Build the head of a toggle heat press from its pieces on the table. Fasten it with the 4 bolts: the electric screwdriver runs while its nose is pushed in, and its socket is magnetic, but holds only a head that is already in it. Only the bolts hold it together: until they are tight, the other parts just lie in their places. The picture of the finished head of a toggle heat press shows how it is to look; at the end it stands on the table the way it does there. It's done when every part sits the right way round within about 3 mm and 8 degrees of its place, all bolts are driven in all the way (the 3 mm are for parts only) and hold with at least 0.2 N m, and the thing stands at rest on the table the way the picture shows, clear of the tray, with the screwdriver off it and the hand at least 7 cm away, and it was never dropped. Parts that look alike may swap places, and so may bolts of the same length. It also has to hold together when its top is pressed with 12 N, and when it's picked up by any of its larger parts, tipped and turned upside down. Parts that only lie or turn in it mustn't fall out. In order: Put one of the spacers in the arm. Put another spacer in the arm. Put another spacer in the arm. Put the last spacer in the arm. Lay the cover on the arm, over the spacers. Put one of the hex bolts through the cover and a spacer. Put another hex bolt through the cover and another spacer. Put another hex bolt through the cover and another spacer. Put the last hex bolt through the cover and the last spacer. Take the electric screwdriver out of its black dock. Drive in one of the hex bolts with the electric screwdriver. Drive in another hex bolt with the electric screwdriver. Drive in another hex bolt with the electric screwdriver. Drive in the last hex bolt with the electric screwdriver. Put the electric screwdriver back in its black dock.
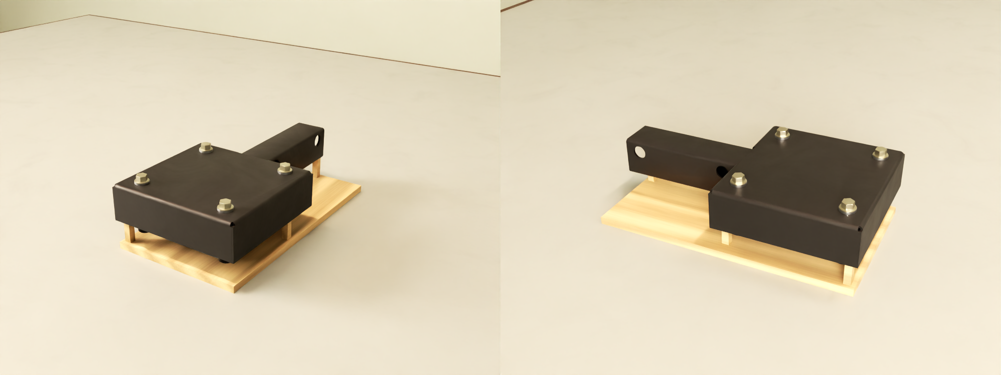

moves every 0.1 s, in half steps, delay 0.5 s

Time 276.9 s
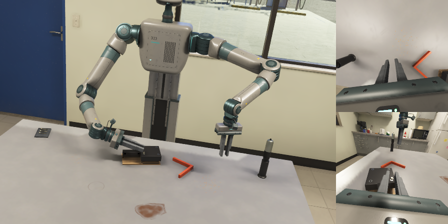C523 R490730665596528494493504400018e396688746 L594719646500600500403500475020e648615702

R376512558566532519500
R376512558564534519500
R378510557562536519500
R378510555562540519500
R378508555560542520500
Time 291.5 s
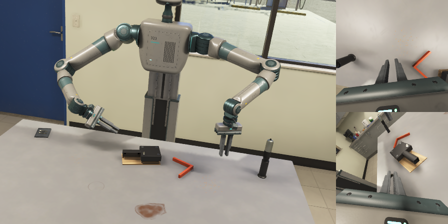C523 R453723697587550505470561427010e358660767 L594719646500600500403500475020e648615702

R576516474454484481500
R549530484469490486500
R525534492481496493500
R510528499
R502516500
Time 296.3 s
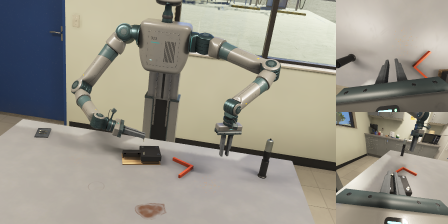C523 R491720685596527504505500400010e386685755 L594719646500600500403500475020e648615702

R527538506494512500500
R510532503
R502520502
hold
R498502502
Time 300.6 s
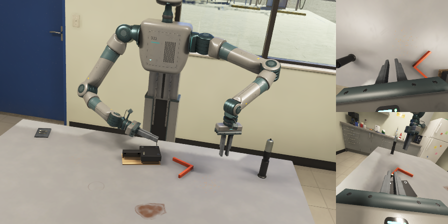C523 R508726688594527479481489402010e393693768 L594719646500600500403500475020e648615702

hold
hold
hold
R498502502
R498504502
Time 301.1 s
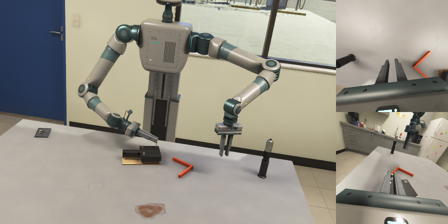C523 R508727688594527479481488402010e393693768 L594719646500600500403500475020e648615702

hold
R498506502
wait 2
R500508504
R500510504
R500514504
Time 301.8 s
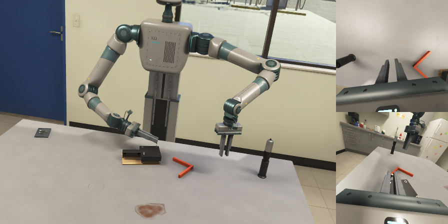C523 R508727687594526479481488403010e393693768 L594719646500600500403500475020e648615702

R498498502500500500500
R498498504500500502500
hold
hold
hold
hold
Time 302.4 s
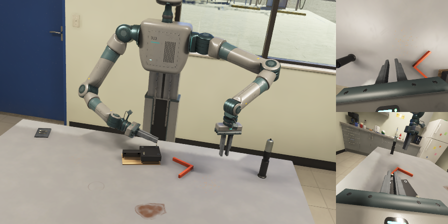C523 R508727687594526478481488403010e394694769 L594719646500600500403500475020e648615702

hold
hold
hold
hold
hold
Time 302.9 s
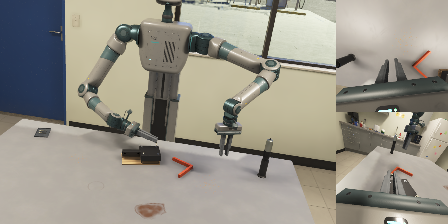C523 R508727687594527478481488403010e393693769 L594719646500600500403500475020e648615702

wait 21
R500500502500500506500
R500500504496500520500
R500498504492498533500e456460445
R498494502490500531500
R498492502
R500496504
R500498504
R500502504
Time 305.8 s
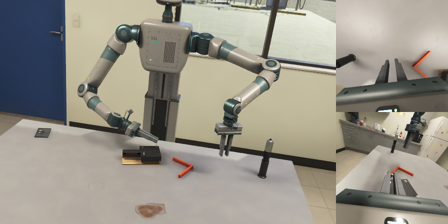C523 R508728688593531478481487403010e392692767 L594719646500600500403500475020e648615702

hold
R498502502
R498502502
hold
R500502502
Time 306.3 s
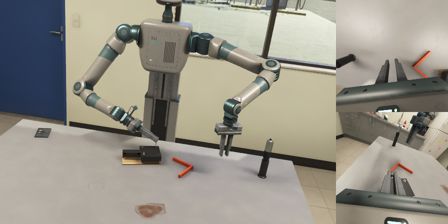C523 R508727688588542477484481403010e387688762 L594719646500600500403500475020e648615702

hold
hold
hold
R500504502
hold
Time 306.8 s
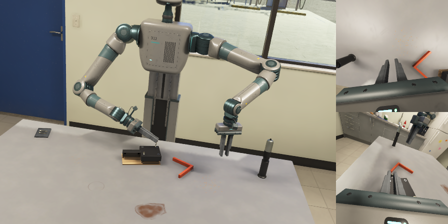C523 R508728688588542477484481403010e387688762 L594719646500600500403500475020e648615702

R500506502
hold
hold
R500508502
R500510502
R500514502
R500498502
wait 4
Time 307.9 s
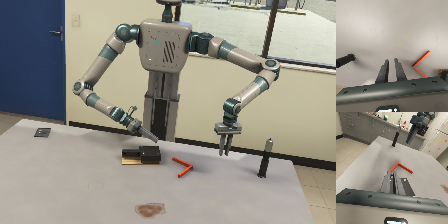C523 R508728688588541477483480403010e387688762 L594719646500600500403500475020e648615702

hold
hold
hold
hold
hold
hold
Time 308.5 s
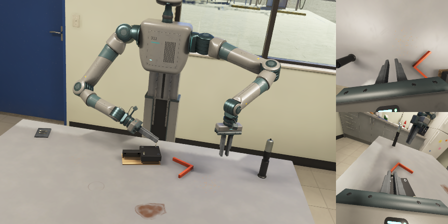C523 R508728688588542477484481403010e387688762 L594719646500600500403500475020e648615702

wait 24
R500500500
R500502500
R498504502
R498506502
hold
hold
R498508502
R498512502
R498516502
R498498502500500500500
R498498502500500502500
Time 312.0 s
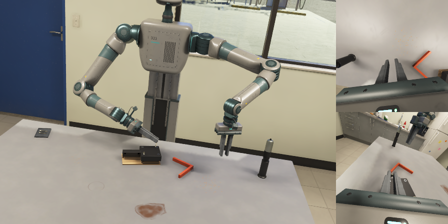C523 R508728688588541477484480403010e388688762 L594719646500600500403500475020e648615702

hold
hold
hold
hold
hold
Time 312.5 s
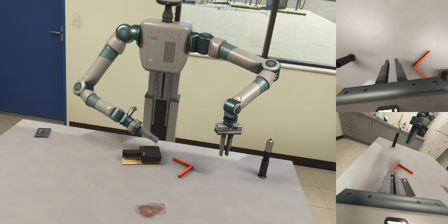C523 R508728688588540477483480403010e388688762 L594719646500600500403500475020e648615702

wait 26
R500498500500500502500
hold
hold
R500500502
R500504502
R498508502
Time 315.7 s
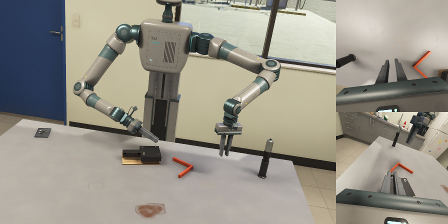C523 R508728688588541477484481403010e387688762 L594719646500600500403500475020e648615702

hold
R498504502
R496502502
R496506502
R498504502
R498500500
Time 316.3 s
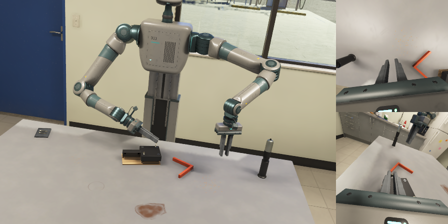C523 R508728687588542477484481403010e388688761 L594718646500600500403500475020e648615702

R500500500
R500504500
hold
R500500504
hold
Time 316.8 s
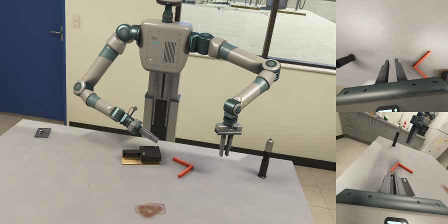C523 R508728687588542477484481403010e388688761 L594719646500600500403500475020e648615702

R500502504
hold
R500500506
R498500506
R498504506
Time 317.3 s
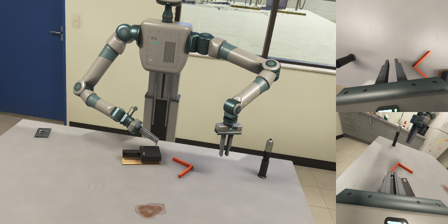C523 R508728687588542477484481403010e388688761 L594719646500600500403500475020e648615702

R498502504
R496500504
hold
R496504502
hold
hold
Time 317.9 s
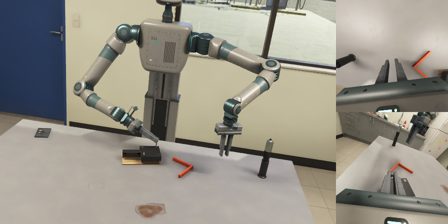C523 R509728688588542476484480403010e388688761 L594719646500600500403500475020e648615702

R498506502
hold
hold
hold
Re513512511
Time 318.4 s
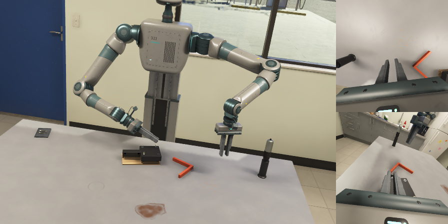C523 R508728688588542477484481403010e388688761 L594719646500600500403500475020e648615702

hold
hold
hold
hold
hold
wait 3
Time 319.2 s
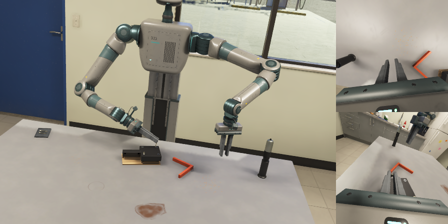C523 R508728688588542477484481403010e389690763 L594719646500600500403500475020e648615702

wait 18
R498504502498500502500
R498502502494500504500
R498496502490500507500
R498494500490500507500
R498492500
hold
R498496502498500500500
hold
R500500504
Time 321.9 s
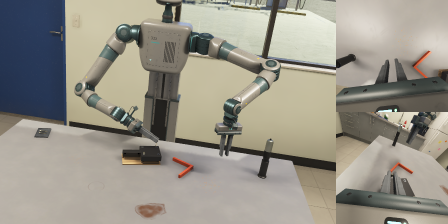C523 R509728688587543476484478404010e389690763 L594719646500600500403500475020e648615702

R500502504
R498504502
R498502502
hold
R498500502
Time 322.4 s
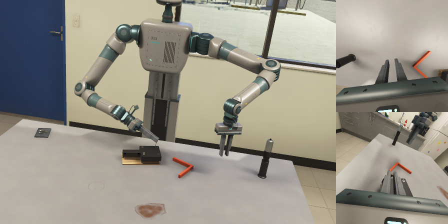C523 R508727688586543474485474405010e389690764 L594719646500600500403500475020e648615702

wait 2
R498502502
hold
R498504502
hold
R500506502
hold
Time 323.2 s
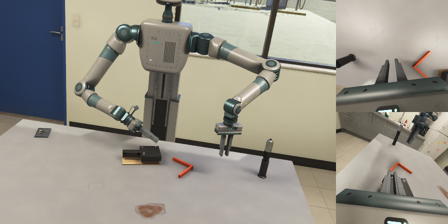C523 R508728688586543474485474405010e389690764 L594719646500600500403500475020e648615702

R500510502
R500512502
R500498502500500500500
hold
hold
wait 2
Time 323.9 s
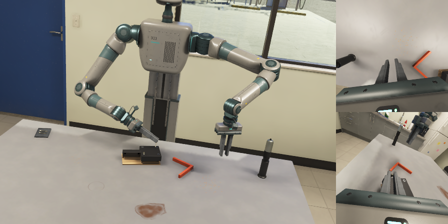C523 R508728688587543474484474405010e389690764 L594719646500600500403500475020e648615702

hold
hold
hold
hold
hold
hold
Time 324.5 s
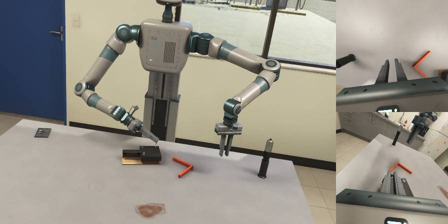C523 R508728688587543474484474405010e389690764 L594719646500600500403500475020e648615702

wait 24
R498498502
hold
R496500502
R498504502
R498508502
R498508504500500502500
R500502504
hold
R500504504
hold
R498500504
R496500504
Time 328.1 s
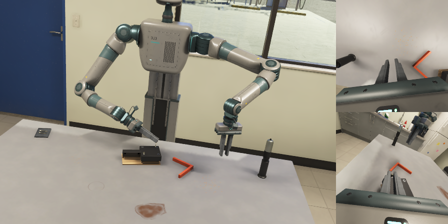C523 R508728688587542474484474405010e389690764 L594718646500600500403500475020e648615702

R496502504
hold
R496500502
hold
R496502500
R498502500
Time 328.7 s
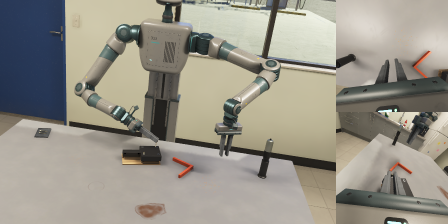C523 R508728688586543474484474405010e389690764 L594719646500600500403500475020e648615702

R500500500
hold
R500502498
R500502500
R500498500
R500498502
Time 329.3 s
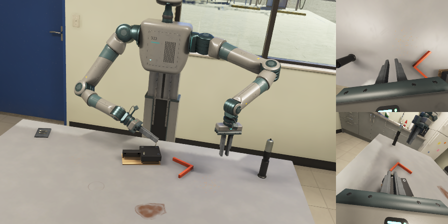C523 R508728688587543475485475405010e389690764 L594719646500600500403500475020e648615702

R500502502
R500504502
hold
hold
hold
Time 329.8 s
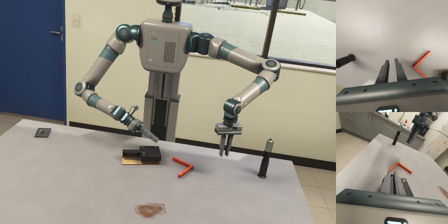C523 R508728688586543474485475405010e389690764 L594719646500600500403500475020e648615702

hold
hold
Re513510509
hold
hold
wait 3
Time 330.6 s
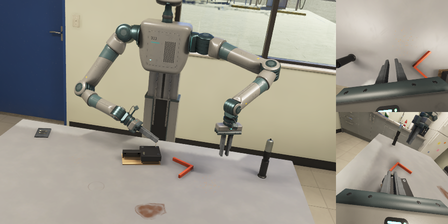C523 R508728688586543474484474405010e389690764 L594719646500600500403500475020e648615702

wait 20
R498502502
R498498502
R496498502
R496500502
R496502502
R498504504
hold
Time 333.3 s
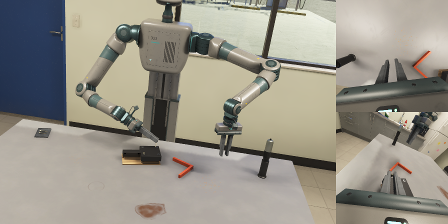C523 R508728688587543474485474405010e390691765 L594719646500600500403500475020e648615702

R498506502
hold
R498508502
R498512502
R498516502
R498498502500500500500
